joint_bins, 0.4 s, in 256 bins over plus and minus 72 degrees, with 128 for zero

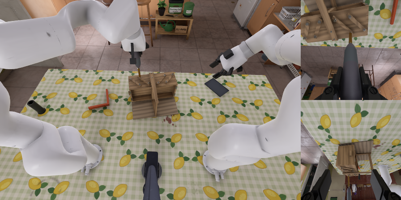R joints -5 -4 -12 121 33 77 61, 480 -326 254, 0 57 -82, -100 -1 0, 75. L joints 54 -14 -18 116 -19 60 -136, 487 97 354, 37 -1 -93, -3 100 -2, 31. Camera -89 3 796, 55 2 -83, 4 -100 0

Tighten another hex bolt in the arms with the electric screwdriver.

128 128 128 128 128 128 128 214 128 129 129 122 129 134 127 3
